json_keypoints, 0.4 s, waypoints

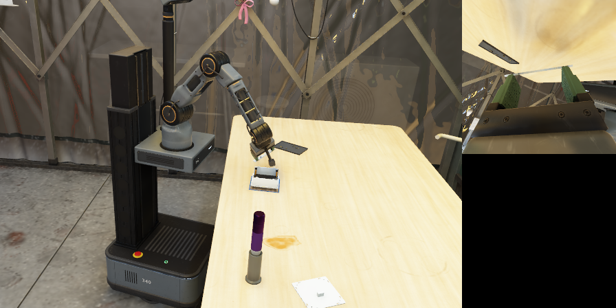R 465 16 837, -7 68 -73, -67 -57 -47, 73. Base. Camera 825 -1710 1613, -26 87 -41, 95 30 5
{"arm": {"points": [474.3, -66.1, 924.3, 496.4, 42.5, 859.0, 434.3, -10.8, 815.3]}, "base": [0.0, 0.0, 0.000]}

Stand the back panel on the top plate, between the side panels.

{"arm": {"points": [398.1, -107.2, 949.3, 435.3, -6.0, 881.2, 413.4, -70.6, 828.1]}}
